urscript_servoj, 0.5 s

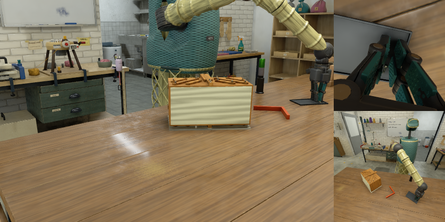R joints 108 -10 39 73 -47 -50 87, 787 201 21, -1 1 -100, 50 87 0, 11. Torso joints 627. Base. Camera 1552 -1230 387, -79 54 -29, 56 83 -1
servoj([1.8799, -0.1714, 0.6863, 1.2670, -0.8124, -0.8703, 1.5147])
rq_move(230)
set_torso([0.627])
set_base([0.000, 0.000, 0.0000])

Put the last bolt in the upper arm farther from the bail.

servoj([1.8747, -0.1702, 0.6867, 1.2630, -0.8100, -0.8706, 1.5109])
rq_move(242)
set_base([0.000, 0.000, 0.0001])
